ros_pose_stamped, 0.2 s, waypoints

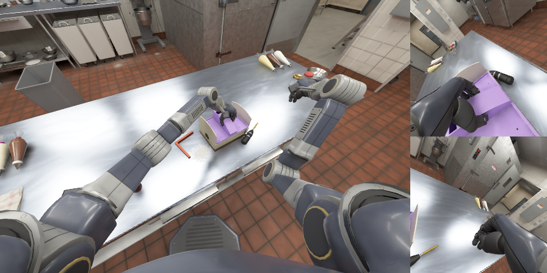R 564 -422 289, 29 -7 -95, 92 -24 30, 0, tips 15 67 112, 20 41 120, 5 40 118, -10 43 56, -21 42 51. L 604 -164 119, -1 -1 -100, -41 91 -1, 36, tips 16 -20 124, 21 -71 125, 4 -71 125, -12 -70 122, -28 -69 109. Base. Camera 107 -7 674, 59 -4 -80, -7 -100 0
right_pose: {position: {x: 0.5636, y: -0.4221, z: 0.2888}, orientation: {x: 0.781, y: 0.606, z: 0.093, w: 0.120}}
right_gripper: {position: 0.0000}
right_thumb: {thumb_x: 0.0148, thumb_y: 0.0667, thumb_z: 0.1120}
right_index: {index_x: 0.0205, index_y: 0.0414, index_z: 0.1198}
right_middle: {middle_x: 0.0048, middle_y: 0.0401, middle_z: 0.1178}
right_ring: {ring_x: -0.0102, ring_y: 0.0432, ring_z: 0.0555}
right_little: {little_x: -0.0215, little_y: 0.0419, little_z: 0.0511}
left_pose: {position: {x: 0.6038, y: -0.1644, z: 0.1186}, orientation: {x: 0.207, y: -0.978, z: 0.004, w: 0.003}}
left_gripper: {position: 0.0364}
left_thumb: {thumb_x: 0.0155, thumb_y: -0.0199, thumb_z: 0.1240}
left_index: {index_x: 0.0207, index_y: -0.0714, index_z: 0.1254}
left_middle: {middle_x: 0.0041, middle_y: -0.0713, middle_z: 0.1245}
left_ring: {ring_x: -0.0124, ring_y: -0.0702, ring_z: 0.1220}
left_little: {little_x: -0.0279, little_y: -0.0693, little_z: 0.1095}
base: {forward: 0.0000, left: 0.0000, turn_left: 0.000}

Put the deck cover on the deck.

right_pose: {position: {x: 0.5641, y: -0.4222, z: 0.2884}, orientation: {x: 0.781, y: 0.606, z: 0.092, w: 0.120}}
right_thumb: {thumb_x: 0.0181, thumb_y: 0.0695, thumb_z: 0.1104}
right_index: {index_x: 0.0199, index_y: 0.0380, index_z: 0.1179}
right_middle: {middle_x: 0.0046, middle_y: 0.0399, middle_z: 0.1178}
right_ring: {ring_x: -0.0106, ring_y: 0.0426, ring_z: 0.0563}
right_little: {little_x: -0.0214, little_y: 0.0420, little_z: 0.0514}
left_pose: {position: {x: 0.6036, y: -0.1632, z: 0.1141}, orientation: {x: 0.209, y: -0.978, z: 0.002, w: 0.005}}
left_gripper: {position: 0.0392}
left_thumb: {thumb_x: 0.0155, thumb_y: -0.0184, thumb_z: 0.1239}
left_index: {index_x: 0.0207, index_y: -0.0740, index_z: 0.1254}
left_middle: {middle_x: 0.0041, middle_y: -0.0738, middle_z: 0.1245}
left_ring: {ring_x: -0.0124, ring_y: -0.0726, ring_z: 0.1220}
left_little: {little_x: -0.0279, little_y: -0.0719, little_z: 0.1095}
base: {forward: -0.0001, left: -0.0001, turn_left: 0.000}
